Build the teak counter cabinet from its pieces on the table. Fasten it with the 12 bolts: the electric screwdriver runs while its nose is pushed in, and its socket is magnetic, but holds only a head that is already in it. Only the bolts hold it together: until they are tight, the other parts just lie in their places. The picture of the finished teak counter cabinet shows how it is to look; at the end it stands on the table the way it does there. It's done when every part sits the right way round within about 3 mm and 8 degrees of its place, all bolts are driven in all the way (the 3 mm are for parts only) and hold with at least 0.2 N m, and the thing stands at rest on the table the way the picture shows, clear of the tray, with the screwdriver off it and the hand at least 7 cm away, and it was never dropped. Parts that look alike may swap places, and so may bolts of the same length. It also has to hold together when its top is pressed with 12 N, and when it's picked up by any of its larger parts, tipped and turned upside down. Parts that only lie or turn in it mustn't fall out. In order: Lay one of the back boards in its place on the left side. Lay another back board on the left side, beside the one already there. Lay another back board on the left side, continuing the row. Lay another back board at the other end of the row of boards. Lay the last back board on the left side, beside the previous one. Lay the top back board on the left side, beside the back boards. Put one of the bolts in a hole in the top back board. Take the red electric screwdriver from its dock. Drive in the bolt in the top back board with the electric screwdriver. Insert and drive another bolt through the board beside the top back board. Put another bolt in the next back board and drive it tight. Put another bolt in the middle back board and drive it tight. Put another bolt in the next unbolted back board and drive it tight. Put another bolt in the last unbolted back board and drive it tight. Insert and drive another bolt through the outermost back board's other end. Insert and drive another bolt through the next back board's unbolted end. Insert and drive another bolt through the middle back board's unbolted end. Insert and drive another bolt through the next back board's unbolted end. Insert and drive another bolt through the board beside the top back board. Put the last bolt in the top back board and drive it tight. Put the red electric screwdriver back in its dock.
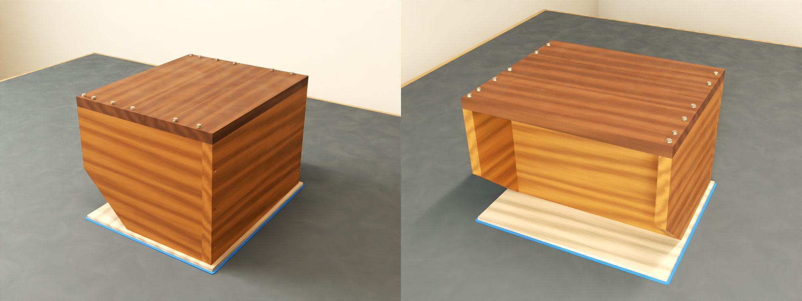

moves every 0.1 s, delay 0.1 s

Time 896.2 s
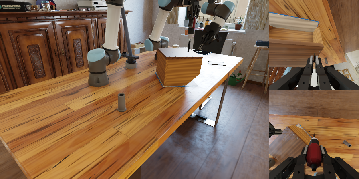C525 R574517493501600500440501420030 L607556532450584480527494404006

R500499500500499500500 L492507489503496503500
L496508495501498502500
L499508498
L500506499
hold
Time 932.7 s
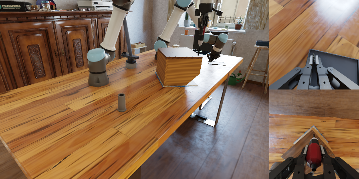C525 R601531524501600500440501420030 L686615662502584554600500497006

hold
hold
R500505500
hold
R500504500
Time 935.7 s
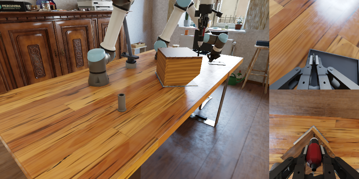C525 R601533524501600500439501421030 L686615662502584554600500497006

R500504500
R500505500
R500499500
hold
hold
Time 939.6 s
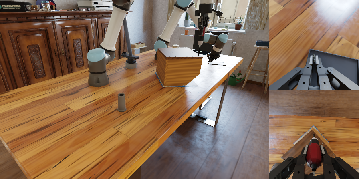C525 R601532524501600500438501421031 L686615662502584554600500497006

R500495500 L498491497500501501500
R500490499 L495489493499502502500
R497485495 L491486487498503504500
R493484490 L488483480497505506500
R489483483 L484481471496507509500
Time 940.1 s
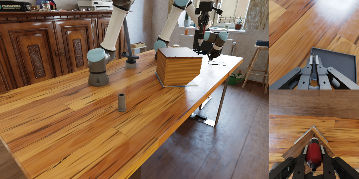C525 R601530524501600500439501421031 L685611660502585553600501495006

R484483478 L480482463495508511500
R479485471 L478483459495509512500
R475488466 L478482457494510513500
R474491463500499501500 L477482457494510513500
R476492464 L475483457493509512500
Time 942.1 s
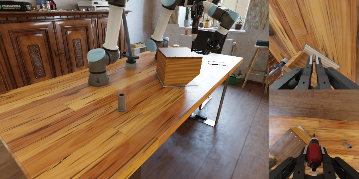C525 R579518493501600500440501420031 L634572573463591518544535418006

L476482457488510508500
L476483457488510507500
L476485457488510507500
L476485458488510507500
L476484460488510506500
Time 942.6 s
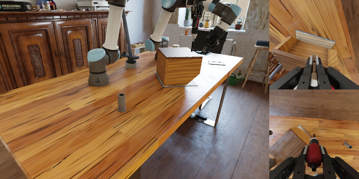C525 R579518493501600500440501420031 L621563550454588508523520405006

L477485461487509506500
L479489463488508506500
L483495470490507505500
L485500476492505503500
L491505484495503502500
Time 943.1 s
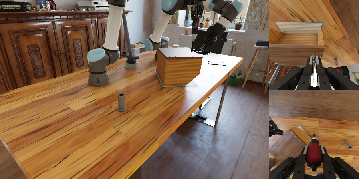C525 R579518493501600500440501420031 L609556530446584499506502400006

L495509490
L498509495499501501500
L500506498
L501505500
hold
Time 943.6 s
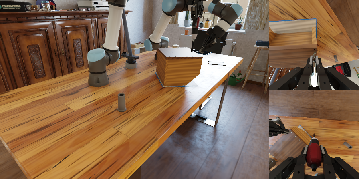C525 R579518493501600500440501420031 L606559525444583497502497400006

L500500500
hold
hold
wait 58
L502501499499500500500
L504502498
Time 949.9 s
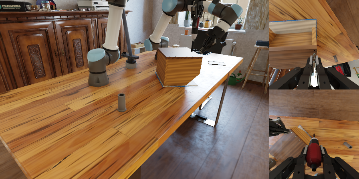C525 R579518493501600500440501420031 L607560525444583497502497400006

L504503499
L503503499
L502502500
L501502500
hold
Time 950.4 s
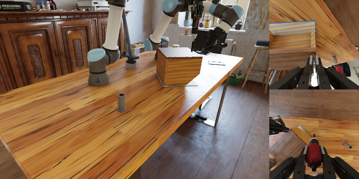C525 R579518493501600500440501420031 L608561525444583496502497400006

L500501500
L500502500
L500502500
L500500500
hold
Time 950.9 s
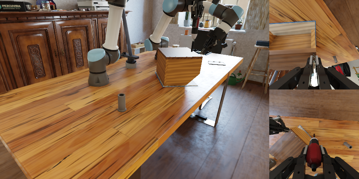C525 R579518493501600500440501420031 L608562525444583496502496400006

hold
hold
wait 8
L500502500500501499500
L500503500
L499504500
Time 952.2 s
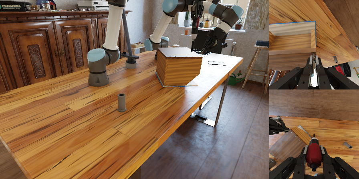C525 R579518493501600500440501420031 L608562525444583496501496400006

hold
L498503500500500500500
hold
L498502500
L499501500500500502500
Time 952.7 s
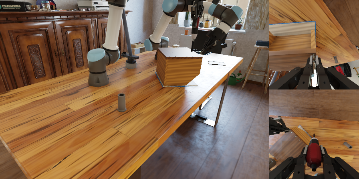C525 R579518493501600500440501420031 L608562525444583496501496400006

L499502500500500506500
L501503500499500511500
L502503500499500515500
L502503501499500515500
L502502500499500515500
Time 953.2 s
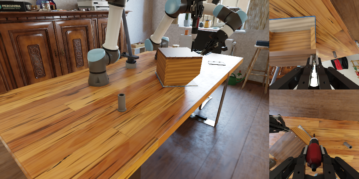C525 R579518493501600500440501420031 L609563525432573495502495400006

L502502500499500514500
L501502500
L500502500500500503500
hold
hold
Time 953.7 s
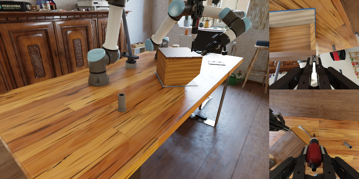C525 R579518493501600500440501420031 L610564525421562495503495400006

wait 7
L500500500
hold
L500500500500500500515
L500500500500500500507
hold
hold
hold
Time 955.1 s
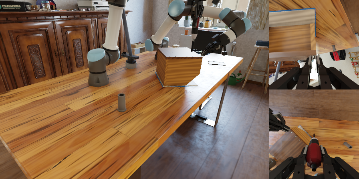C525 R579518493501600500440501420031 L610564525421562495503495400014

hold
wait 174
R502499502 L501498500
R505500505 L502496501
R509500510 L504493503500500499500
R514500515 L507490507501499498500
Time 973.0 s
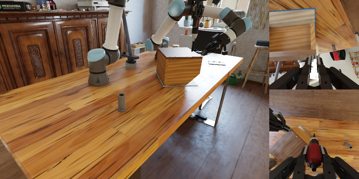C525 R580518494501600500440501420031 L610563525421562495503495400013

R520501521 L511488514502499497500
R525502527 L516487523502498496500
R528502531 L520487530503497495500
R531502534 L524487537504496493500
R531503534 L526489542505496492500
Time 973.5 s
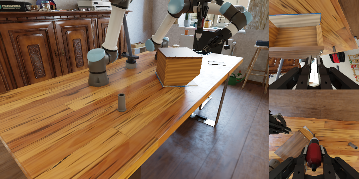C525 R590518504501600500440501420031 L616558533425566494505497400013

R528504531 L526489543505496491500
R525507526 L527489544505496491500
R519511520 L527488543505496491500
R514513515 L527489544506496491500
R509513509 L527489545505496491500
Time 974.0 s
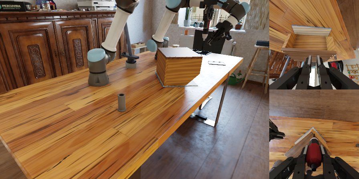C525 R605522521501600500440500420031 L631551557437577494515504401013

R504511505 L526489545505496491500
R501507502 L526489545505495491500
R501504500 L527489545504495490500
L527489544504495491500
L527489545504495491500
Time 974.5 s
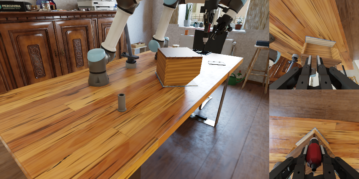C525 R608528524501600500440501420031 L646546582451587495525509404013

L527490544504496491500
L526489543504495491500
L527489544504495491500
L527489544504495491500
L527489544503495491500
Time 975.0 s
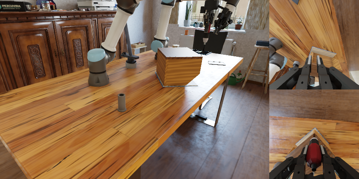C525 R608528524501600500440501420031 L660540606465594496536510407013

L527489545503495490500
L527489545503494491500
L527488545502494491500
L527490544502494491500
L528490544502494491500
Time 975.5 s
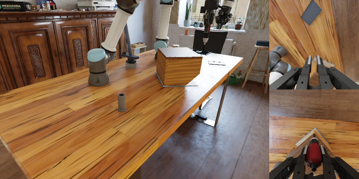C525 R608528524501600500440501420031 L675534630481598497547507412013

L529490546503495491500
L526490541502495491500
L521491534502496492500
L516493527502496494500
L510495517501497496500
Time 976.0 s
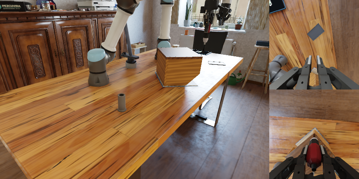C525 R608528524501600500440501420031 L689529653497600499557501418013

L507497510
L503499504501500499500
hold
hold
hold
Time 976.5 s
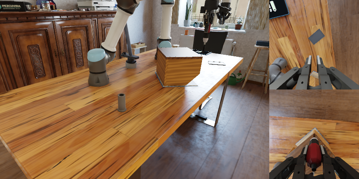C525 R608528524501600500440501420031 L692527658500600500559500419013

hold
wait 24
R499499500
R497500501
R496501502
R495501503
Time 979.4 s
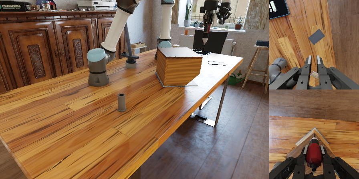C525 R608528524501600500440501420031 L692527658500600500559500419013

R496500503
hold
R499500500
hold
hold
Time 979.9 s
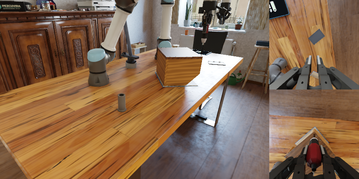C525 R606529525501600500440501420031 L692527658500600500559500419013

hold
R500499500
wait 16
R500501500
R500504499
R500505499
R500505500
R500504500
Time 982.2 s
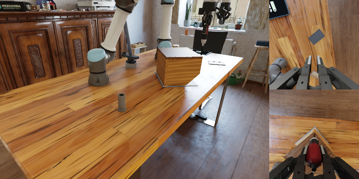C525 R606530524501600501440501420031 L692527658500600500559500419013

R500505500
R500505500
hold
R500504500
hold
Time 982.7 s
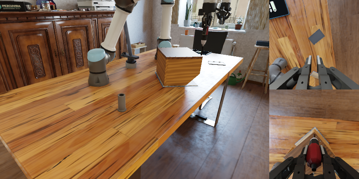C525 R606531525501600500440501420031 L692527658500600500559500419013

R499504500
R499504500500501500500
hold
R500504500
R500505500
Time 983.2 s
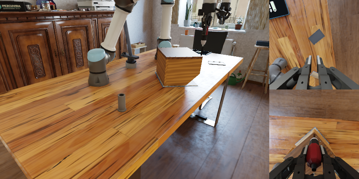C525 R606531525502600500440501420031 L692527658500600500559500419013

hold
R500503500
R500503500
R500504500
R500505500
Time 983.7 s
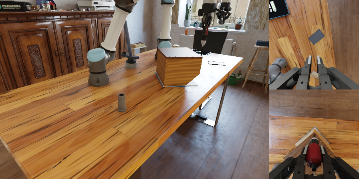C525 R606531525502600500440501420031 L692527658500600500559500419013

hold
hold
hold
hold
hold
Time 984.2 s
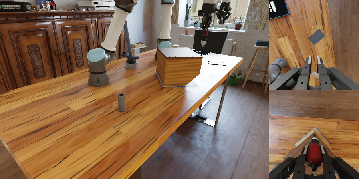C525 R606532525502600500440501420031 L692527658500600500559500419013

hold
R500504500500501501500
hold
hold
hold
